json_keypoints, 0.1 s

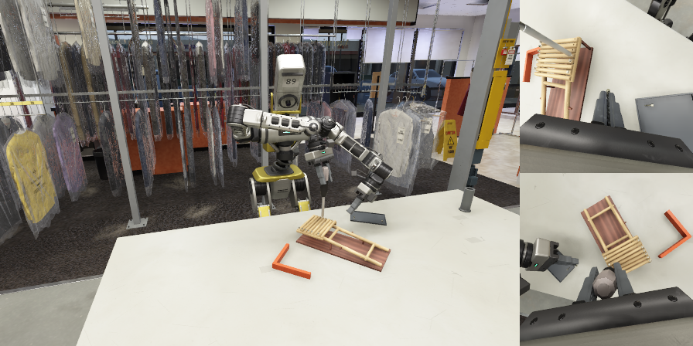R 493 14 227, 35 17 -92, 42 -91 0, 27. L 477 144 69, -2 -60 -80, -54 68 -50, 2. Base. Camera 1436 -471 630, -92 22 -34, 24 97 -2
{"right": {"points": [450.7, -6.1, 337.0, 483.2, 35.7, 226.8, 503.3, -7.2, 226.6]}, "left": {"points": [479.9, 216.1, 165.2, 471.5, 151.5, 63.9, 483.4, 136.6, 74.8]}, "base": [0.0, 0.0, 0.000]}

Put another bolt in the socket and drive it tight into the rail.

{"right": {"points": [451.1, -6.0, 333.1, 489.0, 23.5, 222.7, 497.6, 5.1, 222.6]}, "left": {"points": [499.5, 211.2, 161.6, 488.8, 130.6, 72.6, 505.4, 119.4, 83.7]}}
